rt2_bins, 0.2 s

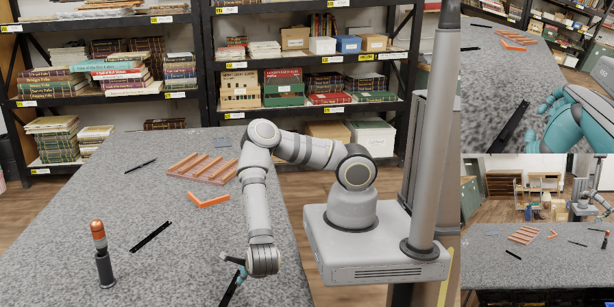R 374 112 70, 42 -22 -88, -39 -92 5, 18, tips 14 18 90, 14 60 91, 5 37 62. Base. Camera 372 952 743, 1 -93 -36, -100 1 -6

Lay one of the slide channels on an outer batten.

0 134 126 119 129 128 129 200 128 128 128 128 128 128 128 128 128 128 128 128
